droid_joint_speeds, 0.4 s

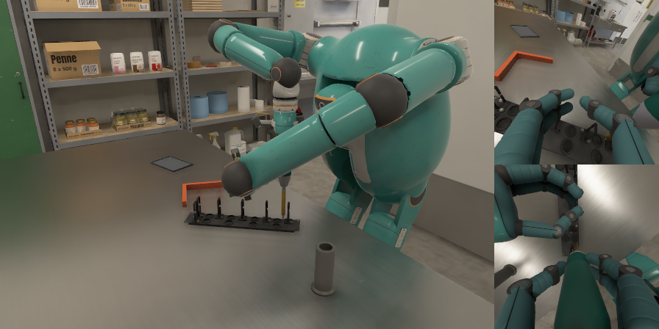R joints 112 31 -89 107 -84 73 48, 365 48 920, 2 2 -100, -64 -76 -3, 26, tips 0 -22 145, 12 21 146, -12 22 147. L joints 94 38 -105 66 -8 69 168, 438 -9 864, -53 -71 -47, -85 48 23, 8, tips 0 13 146, 12 -12 147, -12 -13 147. Torso joints 460. Base. Camera 889 732 1259, -48 -80 -36, -85 52 -2

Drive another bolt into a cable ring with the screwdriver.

[0.00, -0.01, -0.01, 0.05, -0.02, -0.02, 0.06, 0.91, 0.000, 0.000, 0.000, 0.000, 0.000, 0.000, 0.000, -0.005, -0.005, 0.00, 0.00, 0.00, 0.00, 0.00, 0.00, 0.00, 0.93, 0.000, 0.000, 0.000, 0.000, 0.000, 0.000, 0.000, 0.000, 0.000, 0.000, 0.000, 0.000, 0.000]
